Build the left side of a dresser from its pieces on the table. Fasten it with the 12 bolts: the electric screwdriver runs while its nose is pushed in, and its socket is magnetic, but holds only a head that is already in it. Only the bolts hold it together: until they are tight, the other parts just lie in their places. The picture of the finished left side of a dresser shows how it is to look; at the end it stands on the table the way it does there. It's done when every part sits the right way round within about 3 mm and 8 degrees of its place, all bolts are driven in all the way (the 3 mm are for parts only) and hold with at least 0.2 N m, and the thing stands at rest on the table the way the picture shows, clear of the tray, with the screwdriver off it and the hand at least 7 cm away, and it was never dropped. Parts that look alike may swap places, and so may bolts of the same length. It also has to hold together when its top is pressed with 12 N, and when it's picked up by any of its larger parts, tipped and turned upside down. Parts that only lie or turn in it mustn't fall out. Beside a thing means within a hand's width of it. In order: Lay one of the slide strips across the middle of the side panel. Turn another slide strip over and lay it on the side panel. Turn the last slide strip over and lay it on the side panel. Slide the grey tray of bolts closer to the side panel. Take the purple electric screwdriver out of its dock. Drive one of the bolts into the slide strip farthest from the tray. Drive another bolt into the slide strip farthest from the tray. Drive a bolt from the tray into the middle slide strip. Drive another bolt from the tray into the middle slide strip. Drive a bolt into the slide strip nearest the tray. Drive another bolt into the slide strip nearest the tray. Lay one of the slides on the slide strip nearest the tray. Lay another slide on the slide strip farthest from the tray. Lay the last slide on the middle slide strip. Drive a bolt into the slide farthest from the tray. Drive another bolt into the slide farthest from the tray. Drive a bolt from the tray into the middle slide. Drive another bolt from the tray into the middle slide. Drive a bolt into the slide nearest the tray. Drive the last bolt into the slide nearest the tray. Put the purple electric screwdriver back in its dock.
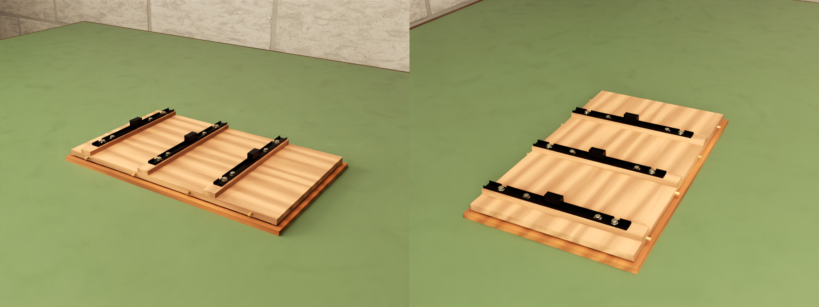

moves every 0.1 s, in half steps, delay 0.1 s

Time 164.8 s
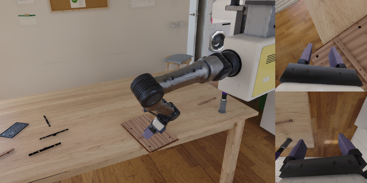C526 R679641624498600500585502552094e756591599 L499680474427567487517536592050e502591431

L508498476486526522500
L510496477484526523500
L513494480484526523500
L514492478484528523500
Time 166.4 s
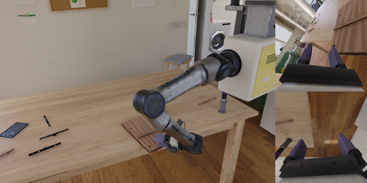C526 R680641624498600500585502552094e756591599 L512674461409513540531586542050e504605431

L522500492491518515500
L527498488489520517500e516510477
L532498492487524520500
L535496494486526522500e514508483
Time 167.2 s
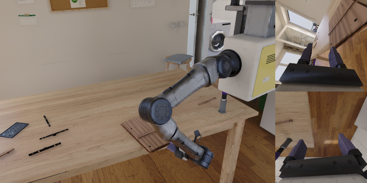C526 R679641624498600500585502552094e756591599 L526672459427499568513598515050e510610425

L536502495486526522500
L530508501487522520500
L519518508491518515500
L509528515493514509500
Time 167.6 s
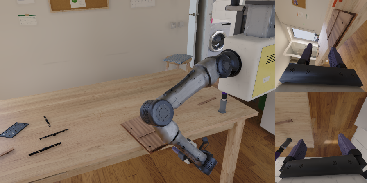C526 R679641624498600500585502552094e756591599 L533674459440496580500600505050e511612424

L494538524496508505500
L484544531
L480552532
L478552531
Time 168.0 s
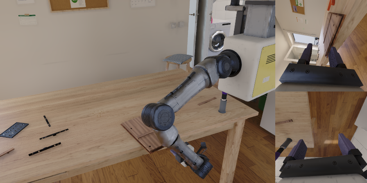C526 R679641624498600500585502552094e756591599 L530683465443496582498600503050e512617425

L482546526
L484536521
L490524513
L495512506
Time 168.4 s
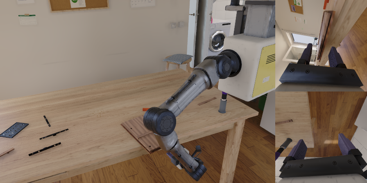C526 R679641624498600500585502552094e756591599 L527691470443496582498600503050e514623426

L498506503
hold
L500500500
hold
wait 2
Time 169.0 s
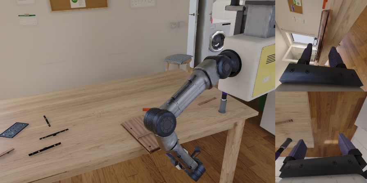C526 R679641624498600500585502552094e756591599 L527692470443496582498600503050e514623426

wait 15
L496500502
L492500507500502500500
L485500513
L480500520499502502500
L478498526499502502500
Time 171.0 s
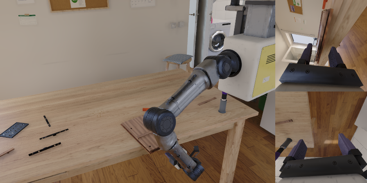C526 R679641624498600500585502552094e756591599 L524692472444496583498600503050e513622427

L477498530500502500500
L477500533
L479500530
L486500525
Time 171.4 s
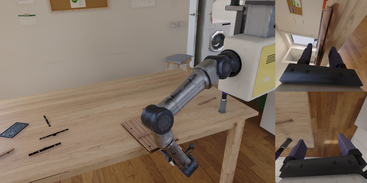C526 R679641624498600500585502552094e756591599 L520692479445496583498600503050e511621429

L491502518
L493502512
L495500506
L498500503
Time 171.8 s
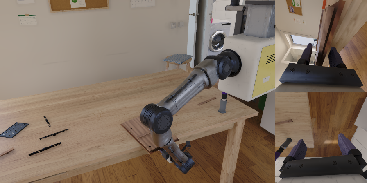C526 R679641624498600500585502552094e756591599 L517692482445496583498600503050e511621429

hold
L500500500500500500460
L500500500500500500460
L500500500500500500460
L500500500
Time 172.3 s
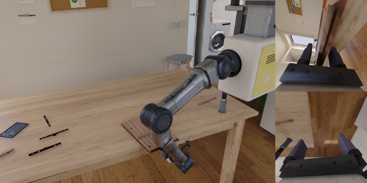C526 R679641624498600500585502552094e756591599 L517692483445496583498600503047e511621429

L500500500500500500460
L500500500500500500467
hold
hold
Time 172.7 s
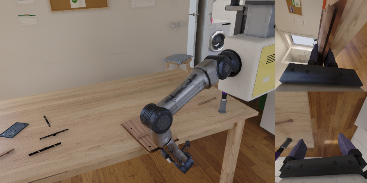C526 R679641624498600500585502552094e756591599 L517692483445496583498600503016e510620429

hold
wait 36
L500498500
L500490500
L501476498
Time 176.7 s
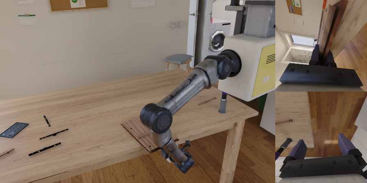C526 R679641624498600500585502552094e756591599 L517692483445497583498600503016e510620429

L500462500
L496448505
L493438515
L488438529503498502500
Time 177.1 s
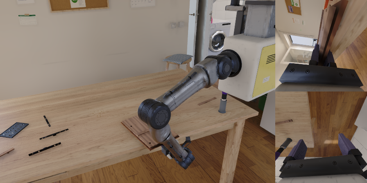C526 R680641624498600500585502552094e756591599 L517683483445499583499600501016e507611429

L481444544503496502500
L475450562504494501500
L474454576503494500500
L473454583502492501500
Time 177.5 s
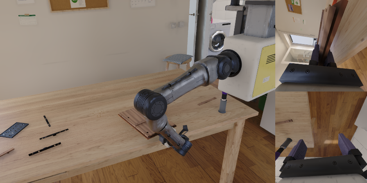C526 R680641624498600500585502552094e756591599 L513672494441501581500600499016e504603431

L475452584502492501500
L474452586502492501500
L469454585502494501500
L466454585503494502500
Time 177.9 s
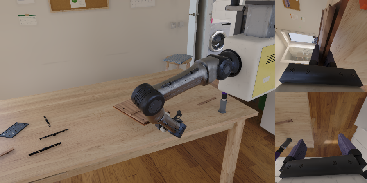C526 R680641624498600500585502552094e756591599 L507663512436505577503600496016e502601433

L468452587503492502500
L470454588503492500500
L470456588503492500500
L471456586503492502500e491540534
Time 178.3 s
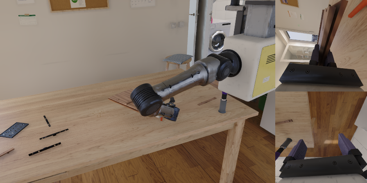C526 R680641624498600500585502552094e756591599 L500654530432508573505600495016e501605437

L470454588502492504500
L471456589502492501500
L474460589502492501500
L475460587502492501500
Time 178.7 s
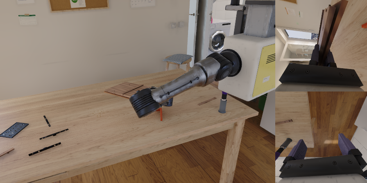C526 R679641624498600500585502552094e756591599 L494645548427511568508599493016e499615447

L471458586502492501500
L471458583503492502500
L471458583502492504500e493532578
L473462580500492503500
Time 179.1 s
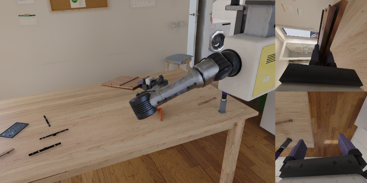C526 R679641624498600500585502552094e756591600 L489637566423513563510599491016e497623462

L475464574502494501500
L481474556502496501500
L487478536
L492486519504498505500
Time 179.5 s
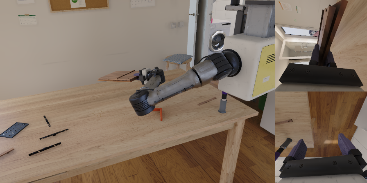C526 R680641624498600501585502552094e756591600 L484631580421516560512599490016e497626474

hold
hold
hold
hold
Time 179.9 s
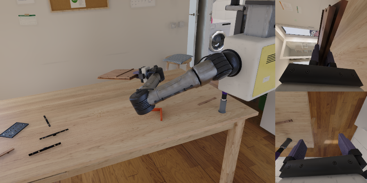C526 R680641624498600500585502552094e756591599 L484630582421515559511599490016e497627475

L499496502504500505500
hold
L500496500505500504500
L498496499
hold
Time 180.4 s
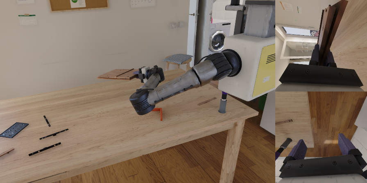C526 R680641624498600500585502552094e756591599 L484630582421514559511599491016e497627475

hold
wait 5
L499496502504500505500
hold
L500498500
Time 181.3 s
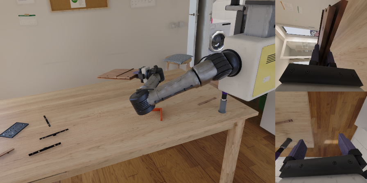C526 R680641624498600500585502552094e756591599 L483630582420513559510599492016e497627475

hold
hold
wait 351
B502500501
B506499505
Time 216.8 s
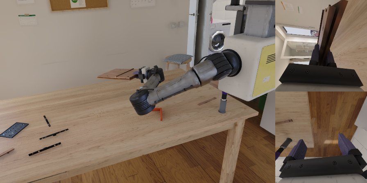C526 R680641624498600500585502552094e756591600 L484630581420513559510599492016e497627475

B514497511
B522496516
B529494521
B535492526
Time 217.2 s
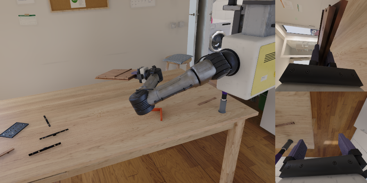C526 R673641632498600500584502555094e749591613 L478630582418513556510599492016e495627477

B542490531
B548488536
B553485540
B557482543
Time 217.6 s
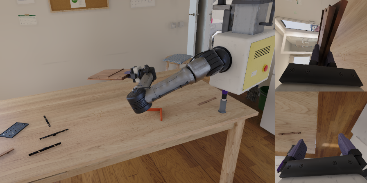C526 R653641653498600500578502563094e730591644 L465630585413513548511599493016e492627482

B560479545
B562475547
B564472549
B565470550
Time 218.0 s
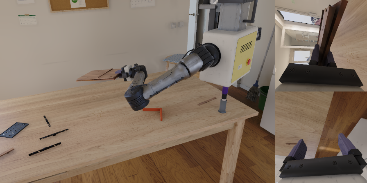C526 R626641681498600500568502573094e703591684 L449630588407513536512599494016e490627490

B564467551
B562464551
B560463550
B556463547
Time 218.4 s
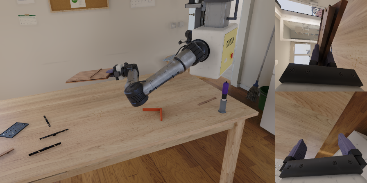C526 R595641710498600499557502582094e671591724 L434630591403513521513599496016e490627501

R497500498500500500500 B552462545
B547463542
B542464539
B536467536
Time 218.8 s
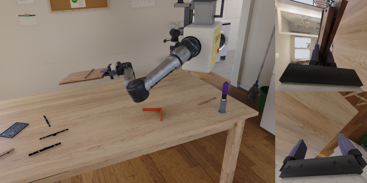C526 R568641733498600499545501589094e643592756 L424630593401513508513599498016e493627511

R501502498 B531471532
B526475527
B520479521
B515483516
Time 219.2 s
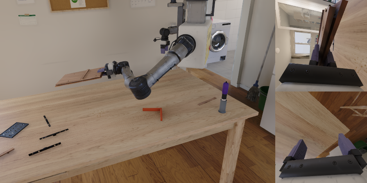C526 R550641746498600499537501593094e625592774 L420630594401513499513599499016e495627518

B510489511
B505495505
hold
hold
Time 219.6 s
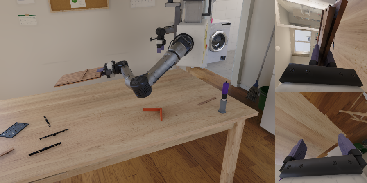C526 R545641750498600499534501594094e620592779 L419630594401513497513599500016e496627520

hold
hold
hold
hold
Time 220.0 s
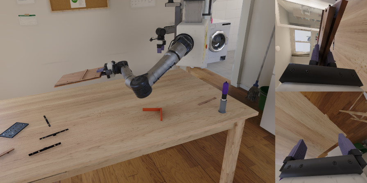C526 R545641750498600499534501594094e621591779 L419630594401513497513599500016e496627520

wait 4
L500498500
hold
R500504500 L500502500
R500514500e500514500 L498512499e500514500
R500530500e500532500 L498526499e500530500
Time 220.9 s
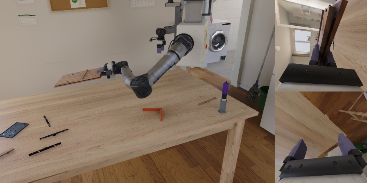C526 R545643750498600499534501594094e621592779 L419632594401513497513599500016e496628520

R498544499e500548500 L498540499e500546500
R498552499e500554500 L500548500e499556502
R500560500e500560500 L499556502e499564502
R500562500e500564500 L500558500e497566500
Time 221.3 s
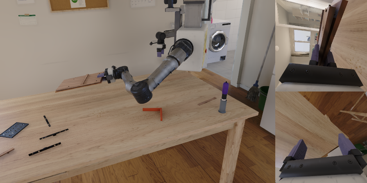C526 R545654750498600499534502594094e621604779 L419643594401513497513599500016e496639520

R500560500e500562500 L500558500e494566498
R497554500e499556502 L500552500e492562497
R497546500e499546502 L498542499e491554495
R497532500e499534502 L498528499e489542494
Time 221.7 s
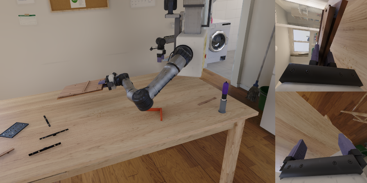C526 R545666750498600499534501594094e620616778 L419655594401513497513599500016e497650520

R500518500 L498512499e488526496
Re502504501
hold
hold
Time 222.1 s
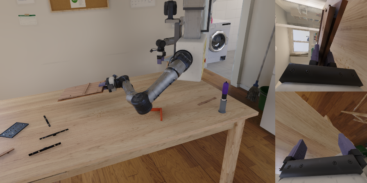C526 R545667750498600499534501594094e621618779 L419656594401513497513599500016e496652520

hold
L500498500
R498500499
hold
hold
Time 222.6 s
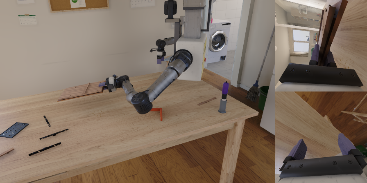C526 R545668750498600499534501594094e620618779 L419657594401513497513599500016e496653520

hold
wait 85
L496488499502498501500
L491478498500496497500
L480458497502494491500
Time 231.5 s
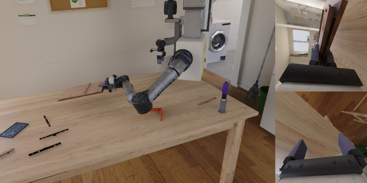C526 R545668750498600499534501594094e620618779 L419656594401515496515599500016e495652520

L472440494502492484500
L460424489504490478500
L450420486504488475500
L441420485502486474500
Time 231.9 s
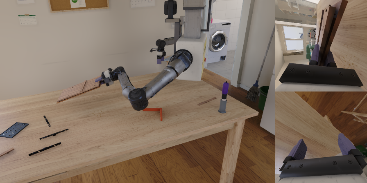C526 R545668750498600499534501594094e620618779 L412644592406534490533594504016e488645525

L437422484502484474500
L435436480503482480500
L436458475504478485500
L437486471502474494500
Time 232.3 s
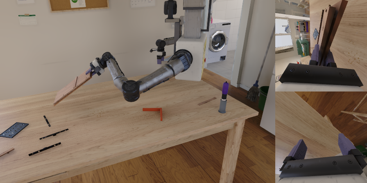C526 R545668750498600499534501594094e620618779 L398631588418554479552584512016e478637536

L433508468500470500500
L435526467499468504500
L439536465498468506500
L445538467498470506500e486496537
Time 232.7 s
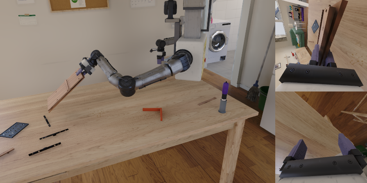C526 R545668750498600499534501594094e620618779 L385634580427557462551582525016e474636546

L452538470499476504500
L461534475500484503500
L470534479499492502500
L479530484500496500500
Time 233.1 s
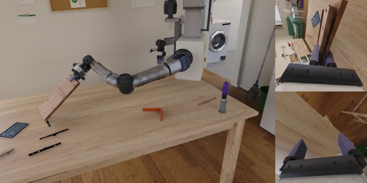C526 R545668750498600499534501594094e620618779 L376642574434557451547582533016e472635552

L484530488500498500500
L489524491500500500500
L492516494500500500500
L502508501
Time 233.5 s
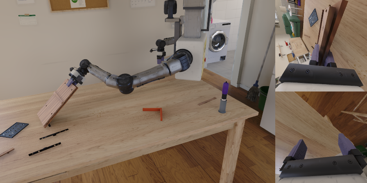C526 R545668750498600499534501594094e620618779 L373648572436560452549580535016e472636553

L511500509500498500500
L522498520501498498500
L531498532501494498500
L538498549501490498500
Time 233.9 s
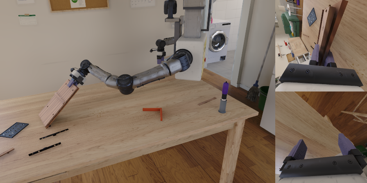C526 R545668750498600499534502594094e620618779 L376649574437560451549580535016e472638553

L539496564502486497500
L537496579505482496500
L532492589505478496500
L533490594505478496500
